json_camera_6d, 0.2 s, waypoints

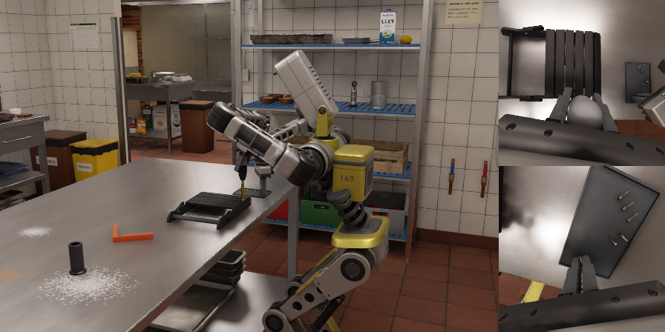R 59 110 2185, 2 97 25, -20 -24 95, 4. L -34 5 1966, -35 82 45, 55 -20 81, 34. Base. Camera 653, -1 -97 -24
{"right": {"position": [0.059, 0.110, 2.185], "rotation": [-0.980, 0.068, -0.185, -0.196, -0.237, 0.952], "gripper": 0.004}, "left": {"position": [-0.034, 0.005, 1.966], "rotation": [-0.756, -0.531, 0.384, 0.552, -0.201, 0.809], "gripper": 0.034}, "base": [0.000, 0.000, 0.000]}

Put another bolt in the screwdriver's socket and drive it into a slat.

{"right": {"position": [0.056, 0.111, 2.184], "rotation": [-0.980, 0.068, -0.185, -0.196, -0.237, 0.952], "gripper": 0.007}, "left": {"position": [-0.034, 0.004, 1.966], "rotation": [-0.755, -0.533, 0.383, 0.552, -0.200, 0.810], "gripper": 0.024}, "base": [0.000, 0.000, 0.000]}
